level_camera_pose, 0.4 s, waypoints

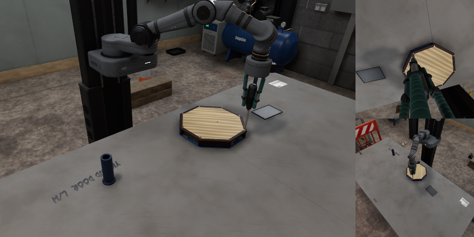R 330 533 1025, -1 100 2, -40 2 -91, 35. Base. Camera 715, 2 52 85, 100 -4 0
R582633506499600502460502409035 B500500500

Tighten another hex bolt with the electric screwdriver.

R582635506500600502460502408026 B500501500
